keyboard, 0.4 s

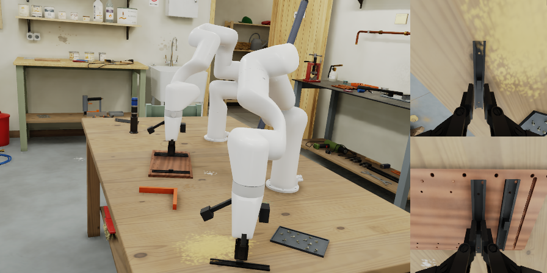R -110 509 1597, 0 100 0, -9 0 100, 7. L 127 509 839, 0 100 0, 10 0 100, 16. Camera 560, 2 27 96, 100 -7 0

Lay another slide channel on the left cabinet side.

R> f1 e1 x7 L> a1 f3
